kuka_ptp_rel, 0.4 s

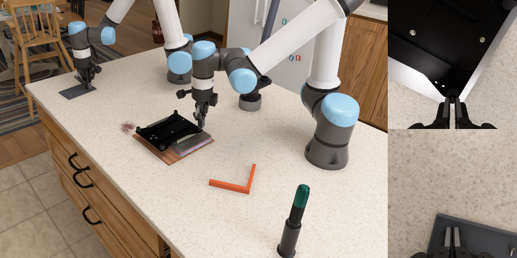R joints -40 14 127 142 90 -151, 487 -604 28, -1 0 -100, 93 36 -1, 2. L joints 36 6 125 131 90 -25, 341 54 89, 0 0 -100, -87 -50 0, 6. Camera 1036 817 761, -54 -62 -57, -76 65 1

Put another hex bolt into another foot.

R: GRIP(0.0)
L: PTP_REL {A1 0.01, A2 -0.11, A3 0.03, A4 -0.11, A5 -0.01, A6 0.01}
L: GRIP(20.7)
